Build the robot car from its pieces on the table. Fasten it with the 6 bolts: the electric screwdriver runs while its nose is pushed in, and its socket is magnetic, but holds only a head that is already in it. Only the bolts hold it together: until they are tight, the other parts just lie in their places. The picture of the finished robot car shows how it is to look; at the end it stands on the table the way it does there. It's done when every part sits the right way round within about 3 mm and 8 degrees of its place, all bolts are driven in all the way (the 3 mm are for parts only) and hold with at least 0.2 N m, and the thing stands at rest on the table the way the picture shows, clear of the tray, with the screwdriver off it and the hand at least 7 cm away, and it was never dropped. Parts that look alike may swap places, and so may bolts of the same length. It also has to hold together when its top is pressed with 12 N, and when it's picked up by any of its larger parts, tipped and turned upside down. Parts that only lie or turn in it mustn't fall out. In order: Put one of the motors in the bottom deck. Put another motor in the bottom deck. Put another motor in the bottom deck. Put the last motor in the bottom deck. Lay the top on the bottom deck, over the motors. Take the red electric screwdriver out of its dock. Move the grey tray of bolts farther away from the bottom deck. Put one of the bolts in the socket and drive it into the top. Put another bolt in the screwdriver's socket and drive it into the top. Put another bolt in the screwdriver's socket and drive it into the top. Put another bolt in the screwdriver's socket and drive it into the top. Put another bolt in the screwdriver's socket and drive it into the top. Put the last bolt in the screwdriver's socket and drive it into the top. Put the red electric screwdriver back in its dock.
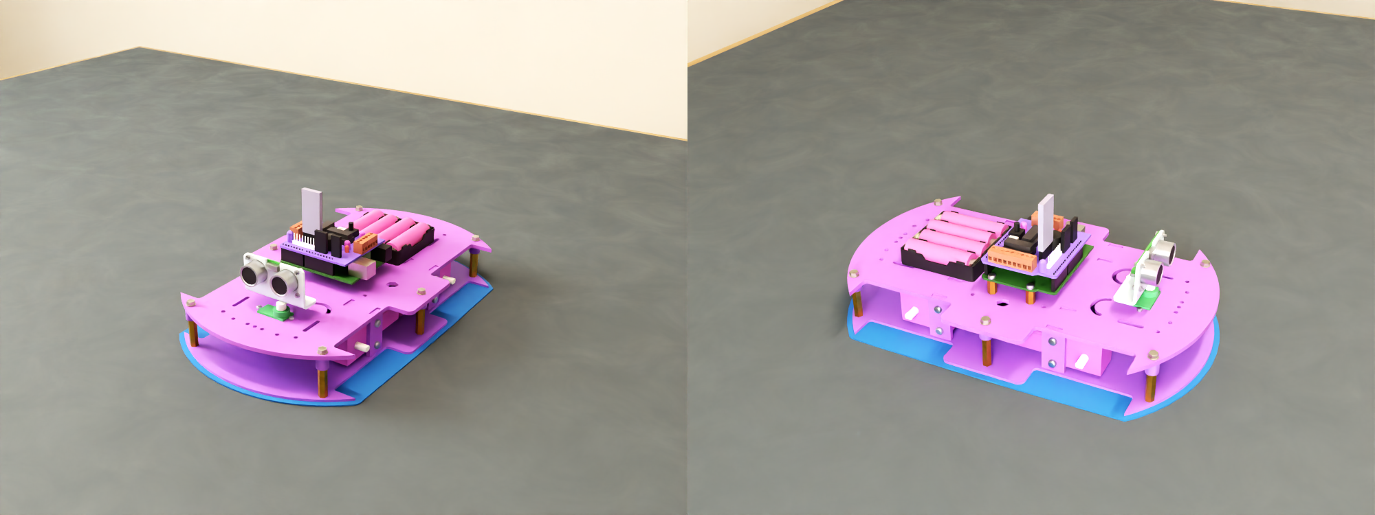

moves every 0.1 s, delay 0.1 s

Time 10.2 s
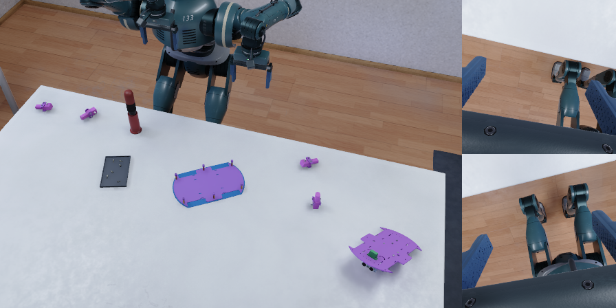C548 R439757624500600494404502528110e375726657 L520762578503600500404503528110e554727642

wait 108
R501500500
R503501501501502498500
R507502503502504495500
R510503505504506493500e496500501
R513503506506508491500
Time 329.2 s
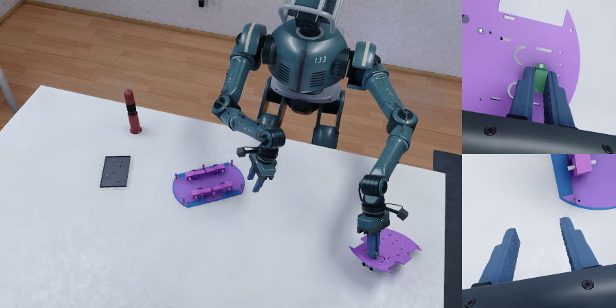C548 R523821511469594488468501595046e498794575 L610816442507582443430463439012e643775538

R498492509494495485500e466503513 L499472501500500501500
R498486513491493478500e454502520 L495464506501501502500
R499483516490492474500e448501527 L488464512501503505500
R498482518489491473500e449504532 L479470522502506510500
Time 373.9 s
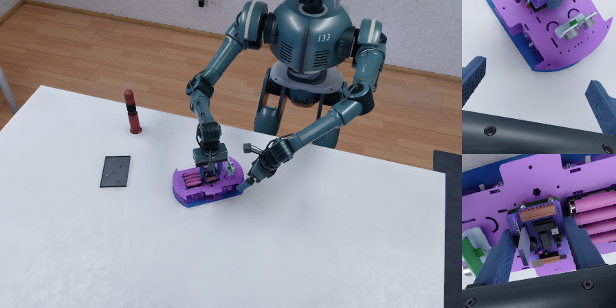C548 R484827528501600496405500469053e473790598 L517813515452585521543502590110e604750541

hold
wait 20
R500500501
R499500501
R499501502500500501500
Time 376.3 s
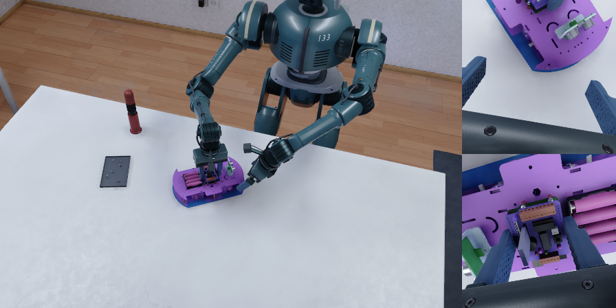C548 R484827529501600496405500470053e473790598 L517813515452585521543502590110e604750541

hold
hold
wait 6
R501500499501500500500
R501500499501500499500
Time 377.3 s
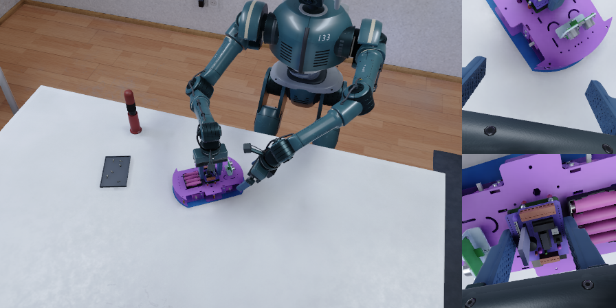C548 R484828529501600496405499469053e473790599 L517813515452585521543502590110e604750541

R501500499
R500501499
hold
R500501500500500500500
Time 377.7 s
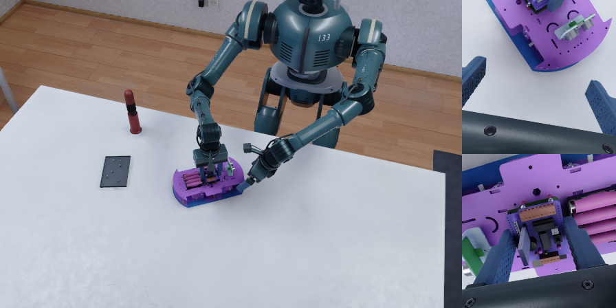C548 R484828528501600496405500470053e474790598 L517813515452585521543502590110e604750541

hold
R500502501
R499501501501500500500
R499501502
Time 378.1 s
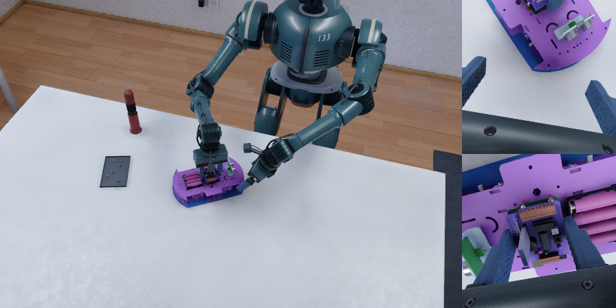C548 R484828528501600496405500470053e474790598 L517813515452585521543502590110e604750541

R499501501501500499500
hold
R500501499500500499500
R501501499500500500500
